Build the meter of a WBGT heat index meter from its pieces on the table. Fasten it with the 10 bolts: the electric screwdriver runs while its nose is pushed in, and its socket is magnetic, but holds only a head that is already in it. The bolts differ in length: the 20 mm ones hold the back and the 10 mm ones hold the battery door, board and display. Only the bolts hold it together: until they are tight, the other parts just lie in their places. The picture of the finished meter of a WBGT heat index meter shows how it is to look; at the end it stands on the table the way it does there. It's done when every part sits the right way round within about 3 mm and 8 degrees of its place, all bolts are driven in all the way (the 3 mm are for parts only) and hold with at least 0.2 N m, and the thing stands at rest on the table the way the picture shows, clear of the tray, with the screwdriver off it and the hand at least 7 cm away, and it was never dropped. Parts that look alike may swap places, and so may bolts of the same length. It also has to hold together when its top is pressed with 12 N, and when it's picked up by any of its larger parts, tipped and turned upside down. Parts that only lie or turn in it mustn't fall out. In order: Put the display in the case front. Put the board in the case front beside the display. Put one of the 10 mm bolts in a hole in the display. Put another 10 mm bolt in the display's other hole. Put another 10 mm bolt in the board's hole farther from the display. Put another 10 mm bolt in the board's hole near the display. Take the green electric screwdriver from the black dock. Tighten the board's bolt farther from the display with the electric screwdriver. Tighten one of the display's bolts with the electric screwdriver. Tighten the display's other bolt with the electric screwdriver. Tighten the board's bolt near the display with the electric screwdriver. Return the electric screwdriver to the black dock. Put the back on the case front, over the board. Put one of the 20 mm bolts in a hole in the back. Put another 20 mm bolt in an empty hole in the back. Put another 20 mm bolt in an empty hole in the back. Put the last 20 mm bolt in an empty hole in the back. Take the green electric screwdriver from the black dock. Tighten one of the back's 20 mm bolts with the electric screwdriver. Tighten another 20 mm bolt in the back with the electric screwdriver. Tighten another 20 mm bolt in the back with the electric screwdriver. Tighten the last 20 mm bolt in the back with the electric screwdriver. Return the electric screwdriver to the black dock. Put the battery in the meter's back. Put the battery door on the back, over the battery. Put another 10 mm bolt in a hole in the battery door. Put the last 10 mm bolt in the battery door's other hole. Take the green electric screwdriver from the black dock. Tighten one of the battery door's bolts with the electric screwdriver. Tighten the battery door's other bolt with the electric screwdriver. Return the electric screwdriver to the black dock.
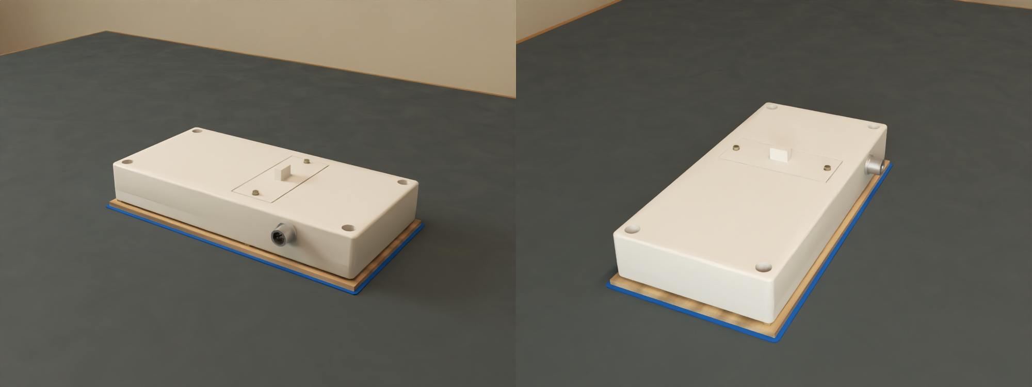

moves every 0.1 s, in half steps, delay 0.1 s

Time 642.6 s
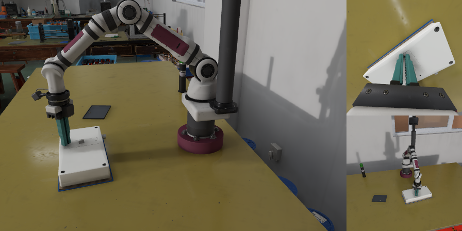C524 R408627461503600500541499591005

R501504501500594500500
R499504501499600499500
R499504501501604499500
R497504500501606499500
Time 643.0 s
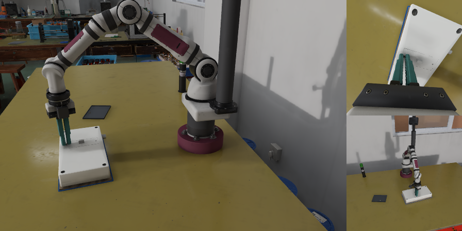C524 R407627462502600498588500547005

R500504500500606500500
R500504500500604500500
R500504500500604500500
R500504500501604499500
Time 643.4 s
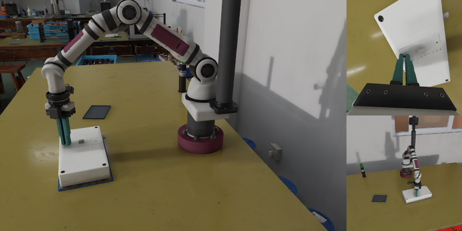C524 R407627464500600497597499475005

R500504500501606499500
R500504500500604500500
R500504500501604501500
R500504500500604500500
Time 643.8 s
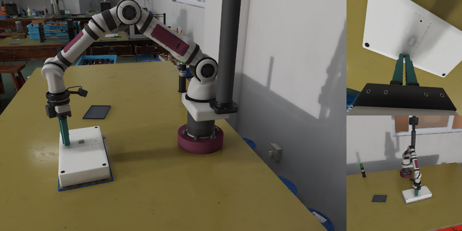C524 R409627465498600498555499417005

R500504500500606500500
R500504500500604500500
R500502500500604500500
R497502500500606500500
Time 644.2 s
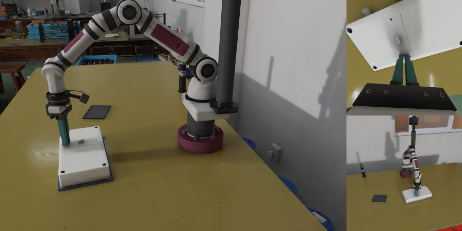C524 R410627465497600500485499401005

R497502500500606500500
R499502501500604500500
R500502500500604500500
R500502500500604500500
